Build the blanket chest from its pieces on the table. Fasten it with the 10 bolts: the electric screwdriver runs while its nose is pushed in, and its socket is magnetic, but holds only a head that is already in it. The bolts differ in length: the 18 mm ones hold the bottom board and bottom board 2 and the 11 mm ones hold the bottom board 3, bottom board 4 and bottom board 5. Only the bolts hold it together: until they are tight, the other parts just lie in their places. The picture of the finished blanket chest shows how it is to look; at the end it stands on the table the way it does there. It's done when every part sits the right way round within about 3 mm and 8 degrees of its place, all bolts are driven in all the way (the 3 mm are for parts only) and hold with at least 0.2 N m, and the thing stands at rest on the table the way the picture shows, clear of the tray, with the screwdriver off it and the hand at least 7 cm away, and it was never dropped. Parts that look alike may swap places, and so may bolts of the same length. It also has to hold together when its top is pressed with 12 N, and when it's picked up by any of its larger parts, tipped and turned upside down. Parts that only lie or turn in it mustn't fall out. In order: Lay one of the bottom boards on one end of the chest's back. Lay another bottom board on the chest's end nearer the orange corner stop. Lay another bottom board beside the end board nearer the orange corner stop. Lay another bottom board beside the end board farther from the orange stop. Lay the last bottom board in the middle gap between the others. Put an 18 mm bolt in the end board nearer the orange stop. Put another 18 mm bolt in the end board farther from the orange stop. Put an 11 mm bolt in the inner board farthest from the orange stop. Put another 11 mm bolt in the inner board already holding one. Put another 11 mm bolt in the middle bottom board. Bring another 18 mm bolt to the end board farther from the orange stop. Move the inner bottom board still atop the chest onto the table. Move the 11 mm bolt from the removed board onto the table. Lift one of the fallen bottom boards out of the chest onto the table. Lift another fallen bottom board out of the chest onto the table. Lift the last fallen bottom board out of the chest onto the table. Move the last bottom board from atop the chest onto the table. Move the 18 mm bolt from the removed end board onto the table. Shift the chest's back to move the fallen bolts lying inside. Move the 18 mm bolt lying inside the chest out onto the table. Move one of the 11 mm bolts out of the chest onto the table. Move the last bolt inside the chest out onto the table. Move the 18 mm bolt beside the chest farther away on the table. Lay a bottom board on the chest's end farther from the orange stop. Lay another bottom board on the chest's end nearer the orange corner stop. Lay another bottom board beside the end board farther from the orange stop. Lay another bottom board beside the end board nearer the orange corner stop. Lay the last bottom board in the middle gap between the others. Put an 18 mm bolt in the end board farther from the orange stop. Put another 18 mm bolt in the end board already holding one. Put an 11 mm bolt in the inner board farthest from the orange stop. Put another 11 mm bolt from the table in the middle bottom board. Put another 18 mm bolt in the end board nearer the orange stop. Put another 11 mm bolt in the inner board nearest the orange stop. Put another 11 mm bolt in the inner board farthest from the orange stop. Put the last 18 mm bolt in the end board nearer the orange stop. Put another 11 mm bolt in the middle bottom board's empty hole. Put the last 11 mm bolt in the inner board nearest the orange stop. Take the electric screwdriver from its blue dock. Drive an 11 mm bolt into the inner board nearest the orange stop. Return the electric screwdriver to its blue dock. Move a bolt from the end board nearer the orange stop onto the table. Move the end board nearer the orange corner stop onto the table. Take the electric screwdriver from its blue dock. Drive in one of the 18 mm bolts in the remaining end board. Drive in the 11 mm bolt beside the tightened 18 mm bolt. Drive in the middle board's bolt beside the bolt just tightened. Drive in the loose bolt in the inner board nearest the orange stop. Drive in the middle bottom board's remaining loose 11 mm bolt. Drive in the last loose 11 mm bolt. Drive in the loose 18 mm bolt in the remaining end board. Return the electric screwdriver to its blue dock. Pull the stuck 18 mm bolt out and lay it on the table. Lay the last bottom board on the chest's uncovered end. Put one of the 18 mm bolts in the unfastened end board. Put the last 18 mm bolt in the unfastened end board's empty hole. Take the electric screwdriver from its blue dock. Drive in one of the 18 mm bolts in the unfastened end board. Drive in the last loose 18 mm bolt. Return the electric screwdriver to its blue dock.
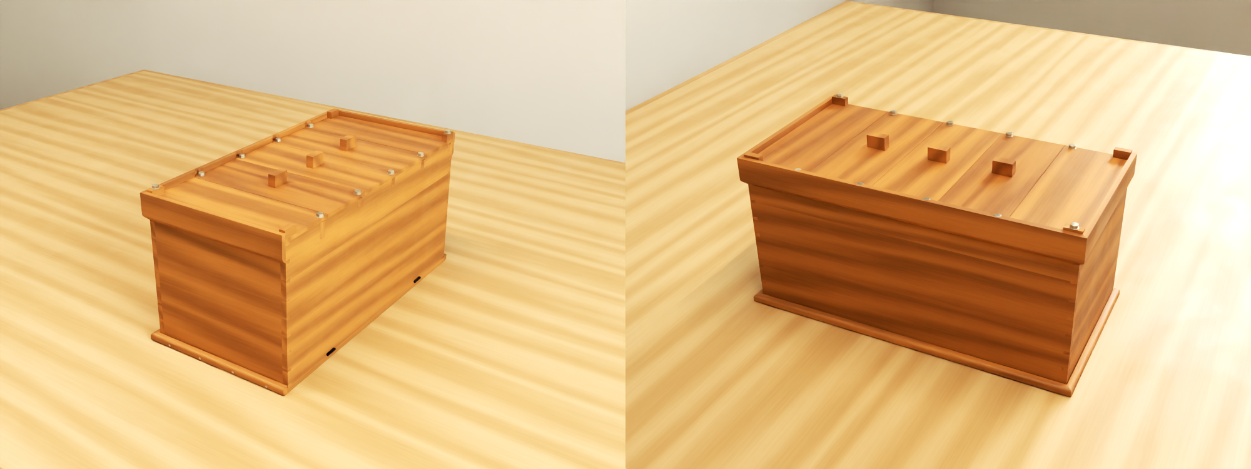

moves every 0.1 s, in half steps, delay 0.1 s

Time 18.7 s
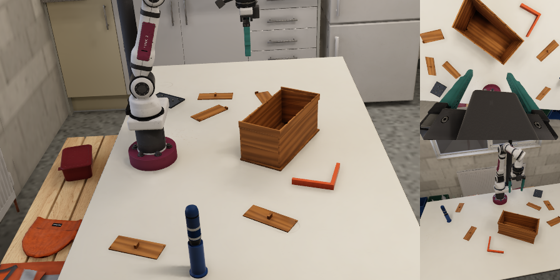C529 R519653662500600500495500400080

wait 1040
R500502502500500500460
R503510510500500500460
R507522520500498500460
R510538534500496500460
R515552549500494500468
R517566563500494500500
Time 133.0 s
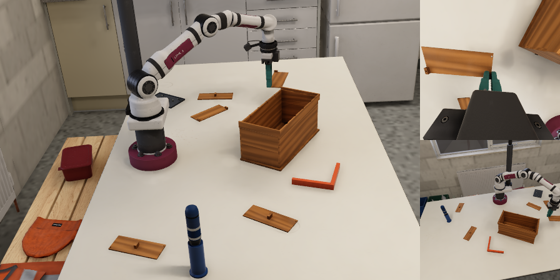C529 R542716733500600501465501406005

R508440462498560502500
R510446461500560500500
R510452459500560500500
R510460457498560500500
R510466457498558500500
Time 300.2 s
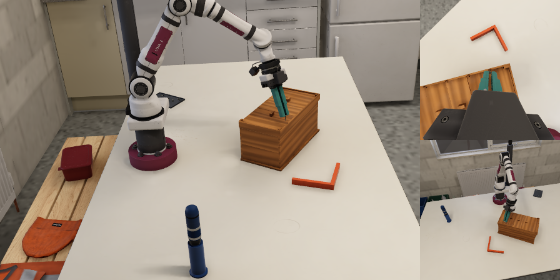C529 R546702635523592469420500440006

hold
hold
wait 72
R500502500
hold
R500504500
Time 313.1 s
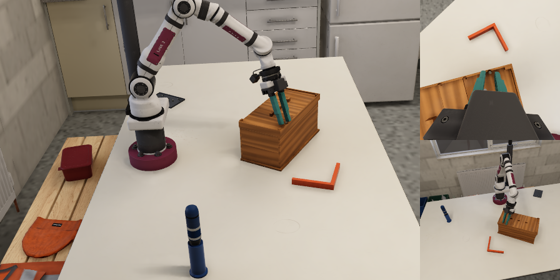C529 R546707635524592469420500440021

hold
hold
hold
R500494500
R500488502502502500510
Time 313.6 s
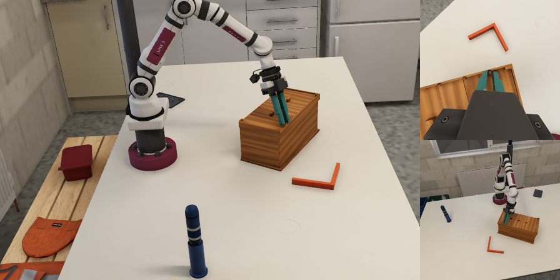C529 R546707635524592469420500440012

R498478508506502500500
R495468518512504501500
R486464539524508503500
R475466563534510504500
R465474586544510506500
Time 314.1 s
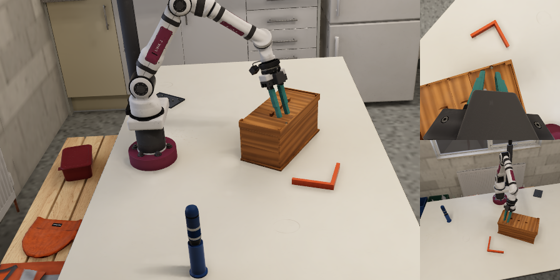C529 R545701639522595477418505443022

R453484601551510509500
R448496607553508513500
R444506609551504517500
R442516611549502519500
R442518611547500521500
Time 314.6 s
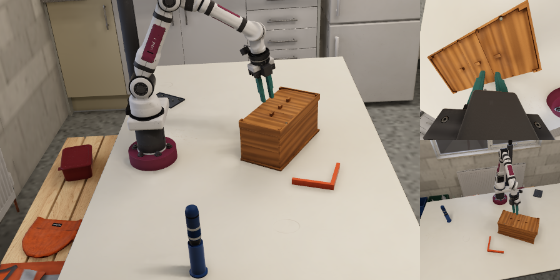C529 R533697664513598515413519455022

R442516605545500524500
R439514601543502526500
R433520600539502526500
R429526600537502526500
R429530594536502528500
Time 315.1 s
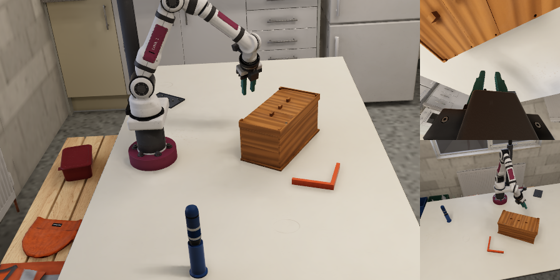C529 R518702691495587550409516463022

R433530590534502530500
R433530588532504532500
R433528588530504532500
R428530584526504531500
R424532582522504529500
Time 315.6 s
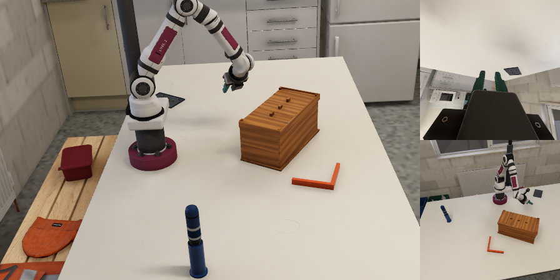C529 R499710717475563573405499468022

R422532578520506529500
R422534576518506527500
R422534574513504523500
R424534574509504522500
R426536574507504518500
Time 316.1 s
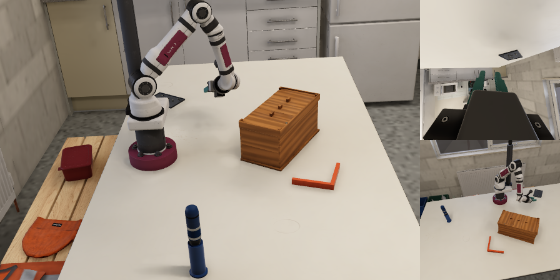C529 R481717735466547582406483471022

R424540574507504512500
R420544568504504508500
R415544565502504502500
R417542563502506496500
R421542560501508490500
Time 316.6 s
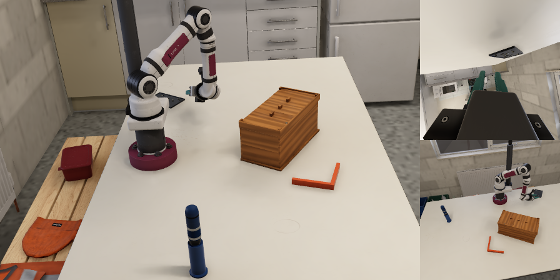C529 R461728754465540585407476473022

R429536554503508484500
R436530548503508482500
R452522533501506484500
R469514520501506488500
R482506509502504492500
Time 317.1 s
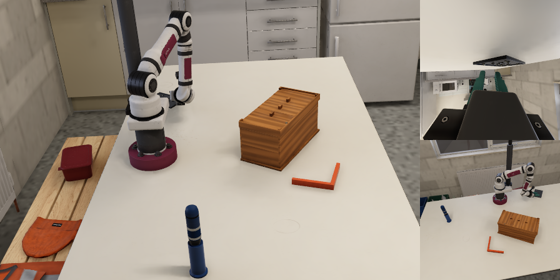C529 R444736768476542588403488479022

R492502502
hold
hold
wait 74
R500502500500502498488
R498506500500510496500
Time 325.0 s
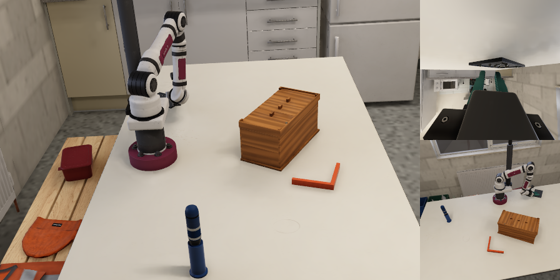C529 R442737769479542588402492480022

R496510502500518492500
R496512504501524488500
R498514504501522488500
R500512500502514494500
R500510500
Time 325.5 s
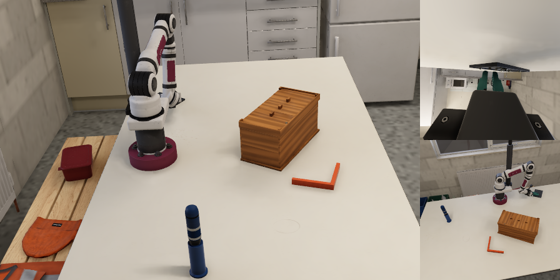C529 R441739769495542590400499495010

R498508502500502500500
R498506504
R500504506
R500502506
hold
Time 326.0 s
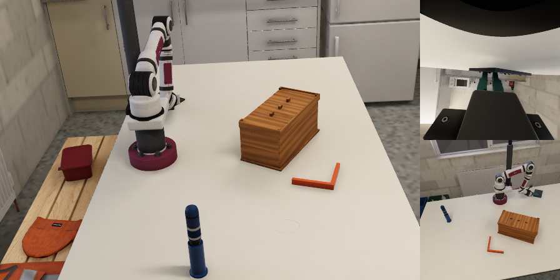C529 R441741770498542591400500497010

R500502500
R500502500500500498490
hold
R500500500500500500500
hold
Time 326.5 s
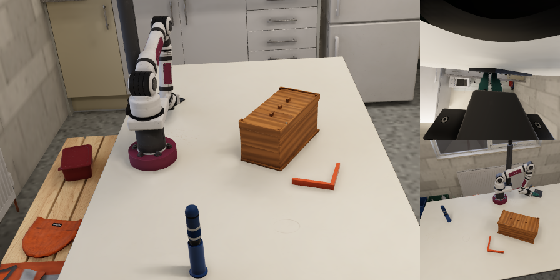C529 R441741771498542591400501498006

hold
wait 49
R500496500
R502490500500500502500
R512478495500498508500
R523464487503496514500
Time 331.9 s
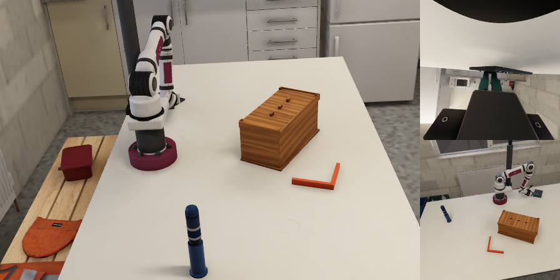C529 R442740770497542591400499497006

R541452476505496520500
R558442469507496526500
R574438460512498527500
R582440455513498525500
R588442453513498519500
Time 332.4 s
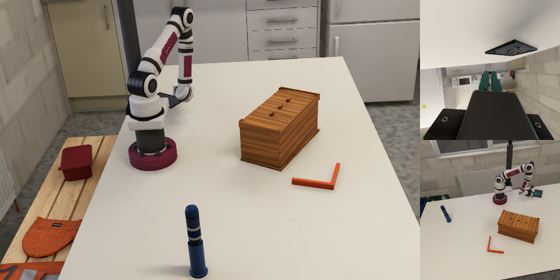C529 R456726762487535593402480494006

R590444453515498513500
R589448451514498505500
R589452451514496499500
R589452449512492491500
R591452447509490485500
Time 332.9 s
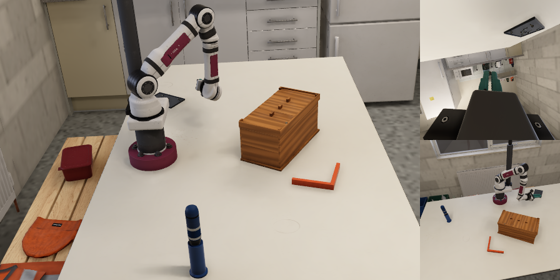C529 R481711748481522596404475487006

R591454447507488478500
R589456447504486472500
R587460447498482466500
R589464449494480460500
R591468449488478457500
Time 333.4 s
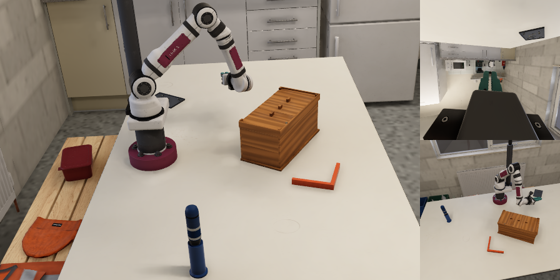C529 R501701735474526593403497474006

R593470445482478455500
R593474443475478453500
R593474443471480451500
R597476441467482452500
R601480438463482454500
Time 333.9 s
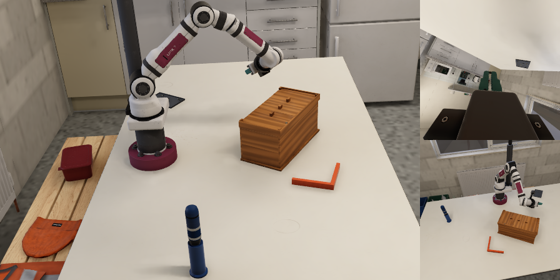C529 R525694720472554579416527453006

R599484439460484456500
R597486439456488456500
R597488439454490458500
R597490441452492461500
R595496445450494463500
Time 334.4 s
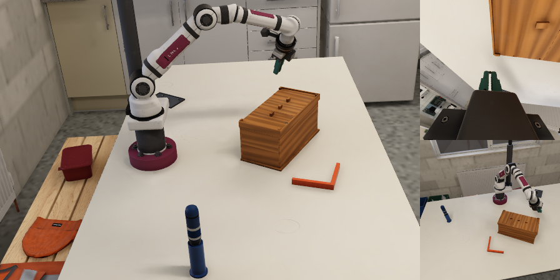C529 R550690704490586550435532431005

R591502449448496465500
R585508449446498467500
R581514446444500467500
R571522450448500471500
R558528459455498476500
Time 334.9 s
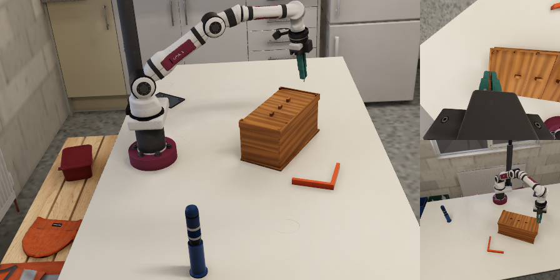C529 R571693689516599505444513418005

R541530474463498484500
R527530488475500489500
R516526497488500493500
R504520502
R500510502
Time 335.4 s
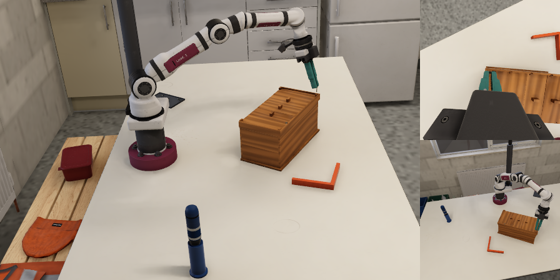C529 R579700684526595483445500416005

hold
R500502500
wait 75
R500502500
R500504500
R500506500
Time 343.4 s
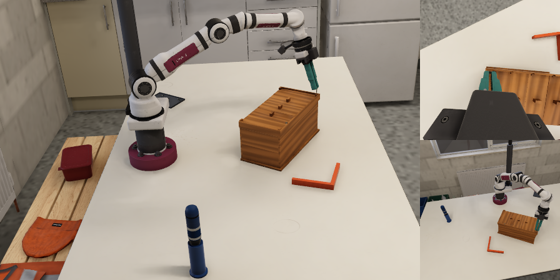C529 R579701685526595483445500416005

R500508500
R500506502
R500504502
hold
R500502500
